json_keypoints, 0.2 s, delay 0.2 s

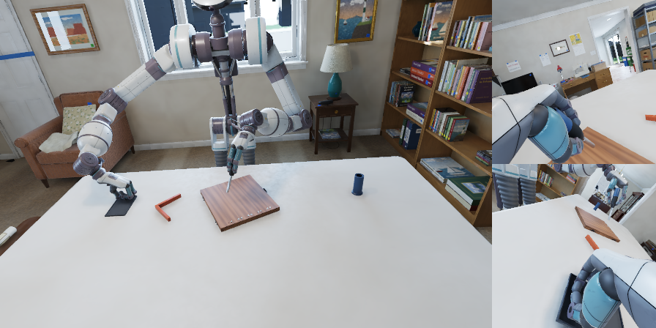R 487 -498 1, 1 1 -100, 6 100 1, 0, tips 24 49 133, 28 66 134, 8 54 92. L 539 58 179, 36 -29 -89, -92 2 -39, 22, tips 22 -36 153, 33 -79 154, 9 -78 154. Base. Camera 1546 199 760, -87 -7 -49, -4 100 -9
{"right": {"points": [486.0, -499.0, 121.3, 486.0, -508.3, 1.3, 487.3, -488.3, 1.4], "thumb": [24.3, 49.5, 132.7], "index": [27.9, 66.2, 134.5], "middle": [8.4, 54.4, 91.9]}, "left": {"points": [495.8, 92.7, 285.0, 520.1, 58.2, 170.7, 558.5, 57.3, 186.8], "thumb": [21.7, -36.4, 152.8], "index": [33.2, -79.2, 154.3], "middle": [9.2, -77.7, 154.3]}, "base": [0.0, 0.0, 0.000]}

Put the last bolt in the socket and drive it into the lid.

{"right": {"points": [485.6, -499.4, 131.6, 485.8, -508.8, 11.5, 487.1, -488.9, 11.7], "thumb": [24.3, 52.5, 131.7], "index": [27.9, 63.2, 133.5], "middle": [8.4, 54.2, 86.1]}, "left": {"points": [495.9, 92.3, 286.2, 527.1, 57.7, 174.8, 551.8, 57.1, 185.2], "thumb": [24.3, -68.4, 140.8], "index": [31.2, -62.3, 148.6], "middle": [8.7, -62.9, 147.3]}}
